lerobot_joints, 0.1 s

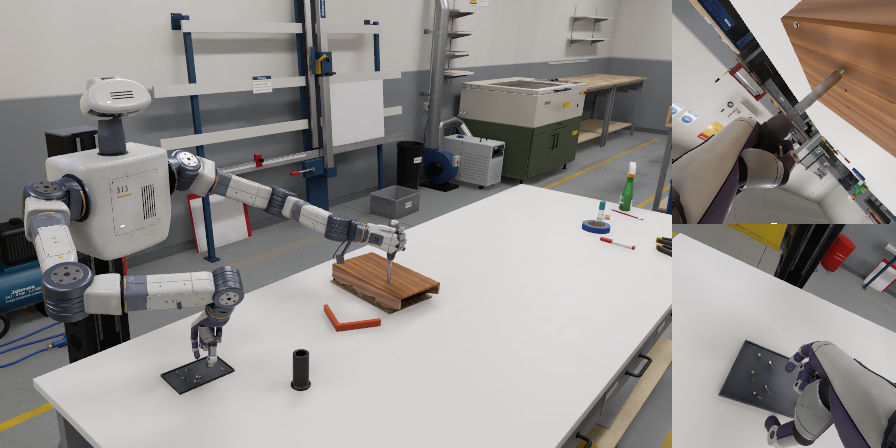R joints 72 29 -81 81 97 -100 -100, 504 -149 47, 13 -21 -97, -89 41 -21, 42, tips 15 7 118, 15 86 119, 6 44 74, -10 40 66, -22 39 59. L joints 51 51 -52 84 -10 -65 -14, 692 530 189, 22 97 -10, -95 24 20, 0, tips 35 -64 103, 20 -39 66, 6 -37 67, -9 -31 64, -22 -29 63. Torso joints 630. Base. Camera 1391 -1004 815, -50 80 -33, 85 53 3
{"right_j1.pos": 71.7, "right_j2.pos": 29.1, "right_j3.pos": -81.2, "right_j4.pos": 81.0, "right_j5.pos": 97.1, "right_j6.pos": -99.8, "right_j7.pos": -99.7, "right_grip.pos": 44, "right_thumb_x.pos": 14.6, "right_thumb_y.pos": 7.4, "right_thumb_z.pos": 118.3, "right_index_x.pos": 15.1, "right_index_y.pos": 85.6, "right_index_z.pos": 119.0, "right_middle_x.pos": 6.3, "right_middle_y.pos": 43.8, "right_middle_z.pos": 74.4, "right_ring_x.pos": -9.6, "right_ring_y.pos": 40.0, "right_ring_z.pos": 66.0, "right_little_x.pos": -21.6, "right_little_y.pos": 39.2, "right_little_z.pos": 59.4, "left_j1.pos": 51.0, "left_j2.pos": 51.4, "left_j3.pos": -52.4, "left_j4.pos": 83.8, "left_j5.pos": -9.9, "left_j6.pos": -65.2, "left_j7.pos": -13.9, "left_grip.pos": 0, "left_thumb_x.pos": 34.6, "left_thumb_y.pos": -64.3, "left_thumb_z.pos": 102.7, "left_index_x.pos": 20.0, "left_index_y.pos": -38.9, "left_index_z.pos": 66.3, "left_middle_x.pos": 5.6, "left_middle_y.pos": -37.1, "left_middle_z.pos": 66.8, "left_ring_x.pos": -9.0, "left_ring_y.pos": -31.1, "left_ring_z.pos": 64.5, "left_little_x.pos": -21.9, "left_little_y.pos": -29.5, "left_little_z.pos": 63.4, "t1.pos": 629.8, "forward.pos": 0.0, "left.pos": 0.0, "turn_left.pos": 0.0}

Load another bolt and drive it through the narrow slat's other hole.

{"right_j1.pos": 71.7, "right_j2.pos": 29.1, "right_j3.pos": -81.2, "right_j4.pos": 81.0, "right_j5.pos": 97.2, "right_j6.pos": -99.8, "right_j7.pos": -99.7, "right_grip.pos": 45, "right_thumb_x.pos": 14.6, "right_thumb_y.pos": 6.9, "right_thumb_z.pos": 118.7, "right_index_x.pos": 15.1, "right_index_y.pos": 85.8, "right_index_z.pos": 119.0, "right_middle_x.pos": 6.3, "right_middle_y.pos": 43.8, "right_middle_z.pos": 74.5, "right_ring_x.pos": -9.6, "right_ring_y.pos": 39.9, "right_ring_z.pos": 66.0, "right_little_x.pos": -21.5, "right_little_y.pos": 39.2, "right_little_z.pos": 59.5, "left_j1.pos": 50.7, "left_j2.pos": 51.2, "left_j3.pos": -52.4, "left_j4.pos": 83.9, "left_j5.pos": -10.9, "left_j6.pos": -65.7, "left_j7.pos": -13.1, "left_grip.pos": 0, "left_thumb_x.pos": 34.4, "left_thumb_y.pos": -65.8, "left_thumb_z.pos": 102.2, "left_index_x.pos": 20.4, "left_index_y.pos": -44.7, "left_index_z.pos": 57.6, "left_middle_x.pos": 4.7, "left_middle_y.pos": -44.9, "left_middle_z.pos": 60.0, "left_ring_x.pos": -10.0, "left_ring_y.pos": -41.2, "left_ring_z.pos": 53.6, "left_little_x.pos": -21.9, "left_little_y.pos": -40.5, "left_little_z.pos": 48.4, "t1.pos": 629.8, "forward.pos": 0.0, "left.pos": 0.1, "turn_left.pos": 0.0}
